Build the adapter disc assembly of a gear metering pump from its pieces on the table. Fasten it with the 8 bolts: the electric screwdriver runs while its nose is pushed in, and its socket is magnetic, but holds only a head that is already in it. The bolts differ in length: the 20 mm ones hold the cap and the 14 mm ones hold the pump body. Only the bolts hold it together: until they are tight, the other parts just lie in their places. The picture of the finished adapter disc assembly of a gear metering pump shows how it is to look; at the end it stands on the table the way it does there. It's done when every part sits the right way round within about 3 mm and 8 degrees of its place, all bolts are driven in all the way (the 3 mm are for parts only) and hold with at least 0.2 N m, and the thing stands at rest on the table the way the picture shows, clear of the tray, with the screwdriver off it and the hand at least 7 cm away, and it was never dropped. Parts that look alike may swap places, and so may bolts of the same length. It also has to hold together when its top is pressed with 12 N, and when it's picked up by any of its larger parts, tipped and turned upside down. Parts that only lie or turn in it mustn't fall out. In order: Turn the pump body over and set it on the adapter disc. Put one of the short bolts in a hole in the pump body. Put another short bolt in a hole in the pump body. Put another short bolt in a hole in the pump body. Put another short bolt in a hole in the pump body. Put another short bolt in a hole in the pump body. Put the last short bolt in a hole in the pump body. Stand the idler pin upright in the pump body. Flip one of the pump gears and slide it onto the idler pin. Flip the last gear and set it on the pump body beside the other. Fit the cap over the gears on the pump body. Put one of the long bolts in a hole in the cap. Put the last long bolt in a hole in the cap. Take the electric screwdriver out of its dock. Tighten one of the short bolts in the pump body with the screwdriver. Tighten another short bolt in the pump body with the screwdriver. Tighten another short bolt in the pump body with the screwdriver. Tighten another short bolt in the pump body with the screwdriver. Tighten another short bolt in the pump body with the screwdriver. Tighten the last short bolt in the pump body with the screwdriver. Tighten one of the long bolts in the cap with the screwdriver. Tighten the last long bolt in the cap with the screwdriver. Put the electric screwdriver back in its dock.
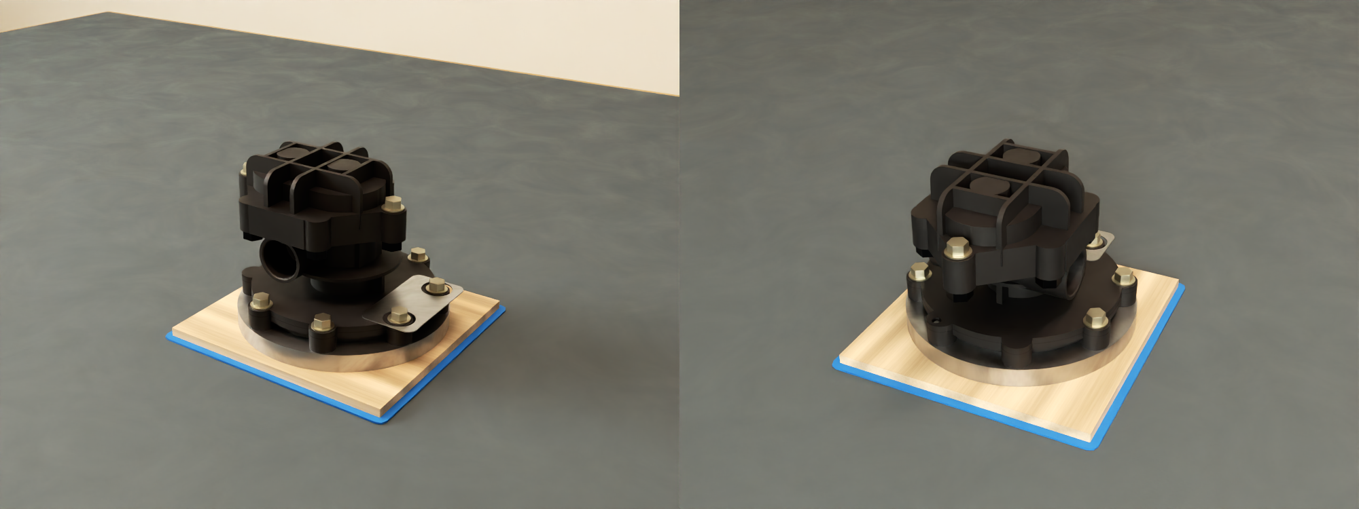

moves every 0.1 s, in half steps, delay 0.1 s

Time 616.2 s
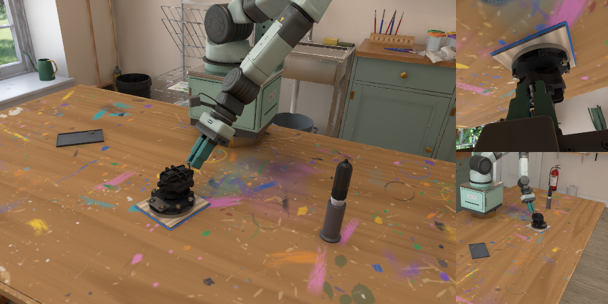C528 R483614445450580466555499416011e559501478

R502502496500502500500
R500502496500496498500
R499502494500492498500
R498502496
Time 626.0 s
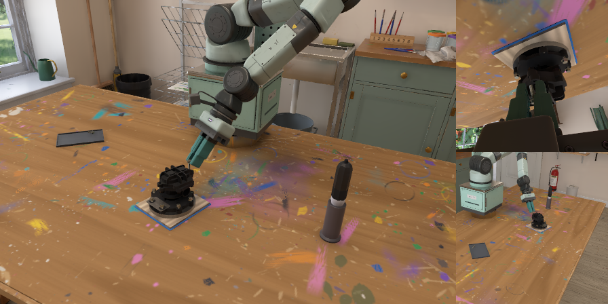C528 R483613446450580466554499416011e568509483

R502506496
R502506498
hold
R500502496500500500500
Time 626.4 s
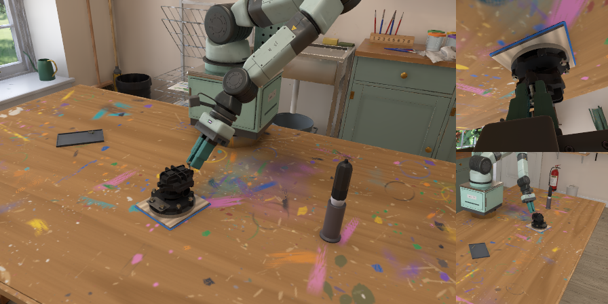C528 R483614445451580466555498416011e568510482

R502502496
hold
R504502500
R504502502
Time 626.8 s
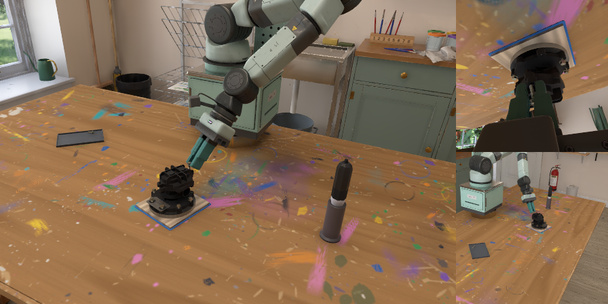C528 R483614445450580466554498416011e568510482

R504502504
R503502506
R501504506
R498502504
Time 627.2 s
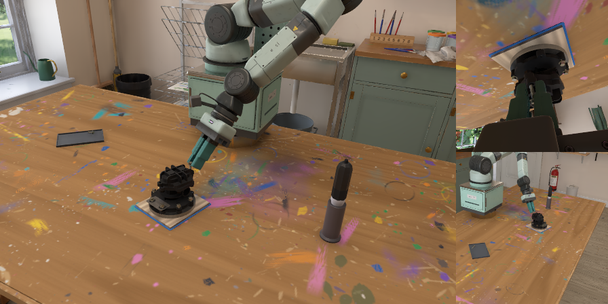C528 R484614445450580465555498416011e569510483

R496502504
R494502505
R494502503
R494502501
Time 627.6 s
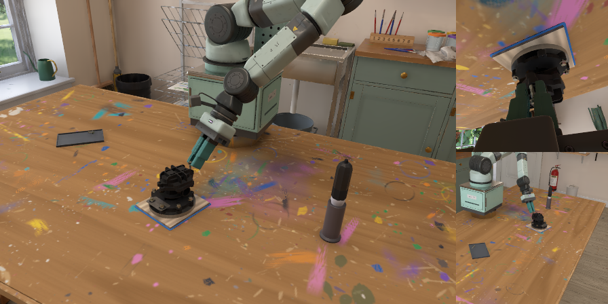C528 R483614446450580465555498416011e569510483

R496502498
R498502496
R500502496
R501502494
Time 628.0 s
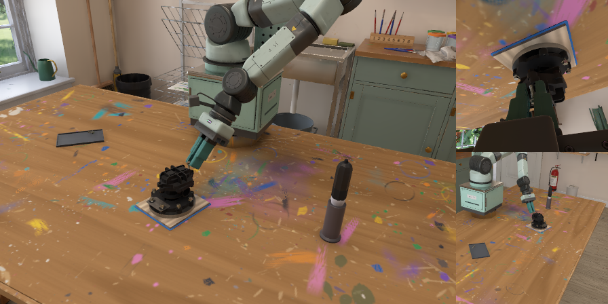C528 R483614446450580466555498416011e568510482

R504502496
R504502500
R504504502
R502506502
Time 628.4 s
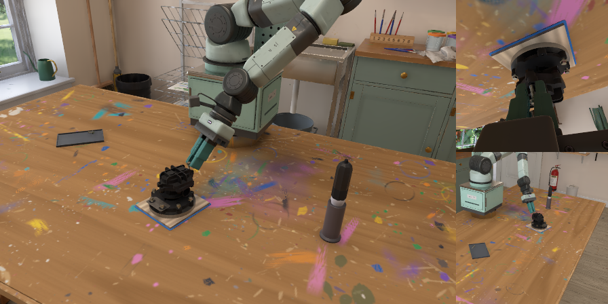C528 R483614445450580466554498416011e568510482

R502508500
R500500500500500500500
hold
hold
